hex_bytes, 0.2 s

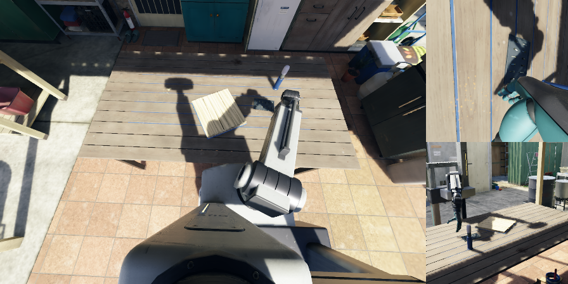R 470 803 499, 64 73 -24, -36 56 75, 93, tips 15 -10 122, 21 103 119, 4 105 123, -12 106 119, -28 101 98. Base. Camera 884, 0 93 36, 100 0 0

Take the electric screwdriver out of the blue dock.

6EF9197538CC6B48FE000800800800800800800800800800800800800800800800800800800
